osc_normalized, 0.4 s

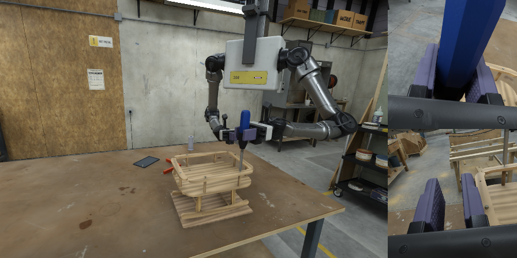R 310 46 262, 60 78 17, 79 -61 0, 22. L 538 133 345, 88 -47 -1, -47 -88 0, 32. Base. Camera 1154 319 519, -82 -51 -25, -54 84 3

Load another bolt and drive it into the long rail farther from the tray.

[0.000, 0.000, 0.000, 0.000, 0.000, 0.000, 0.52, 0.006, 0.006, 0.001, 0.000, 0.000, 0.000, 0.58, 0.000, 0.000, 0.000]
